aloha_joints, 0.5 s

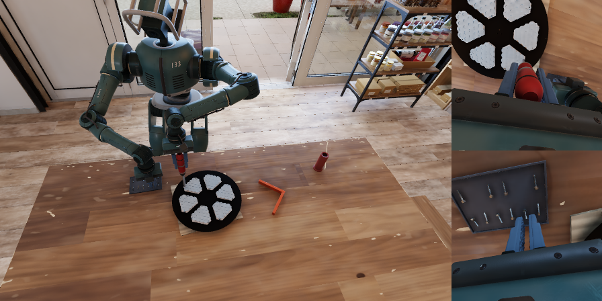R joints 65 14 -79 77 -115 89 -137, 490 -34 31, 0 0 -100, -30 95 0, 9. L joints 109 30 -108 98 -90 77 -99, 512 119 212, 25 6 -97, 24 -97 0, 30. Torso joints 363. Base. Camera 1100 282 983, -66 1 -75, -2 100 4
[1.898, 0.517, -1.883, 1.714, -1.565, 1.349, -1.723, 0.27, 1.134, 0.249, -1.375, 1.350, -2.001, 1.557, -2.387, 0.08, 0.363, 0.000, 0.000, 0.000]

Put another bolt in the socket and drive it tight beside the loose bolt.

[1.900, 0.518, -1.882, 1.717, -1.563, 1.352, -1.722, 0.00, 1.134, 0.250, -1.375, 1.352, -2.001, 1.556, -2.386, 0.09, 0.363, 0.000, 0.000, 0.000]
